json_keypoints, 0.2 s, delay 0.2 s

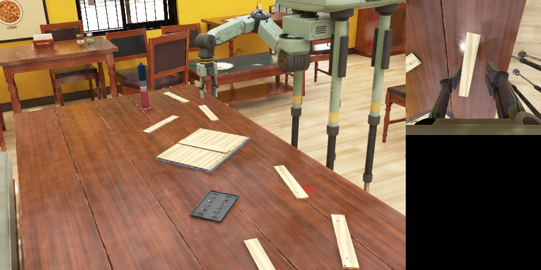R 546 -224 86, 0 0 -100, -100 -5 0, 52. Base. Camera 1301 1536 690, -35 -85 -39, -92 40 -5
{"arm": {"points": [545.8, -224.3, 206.4, 581.7, -221.9, 86.4, 510.2, -225.6, 86.4]}, "base": [0.0, 0.0, 0.000]}

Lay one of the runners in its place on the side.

{"arm": {"points": [553.5, -241.1, 188.8, 589.5, -245.7, 68.9, 518.3, -237.6, 68.6]}, "base": [0.0, 0.2, 0.000]}
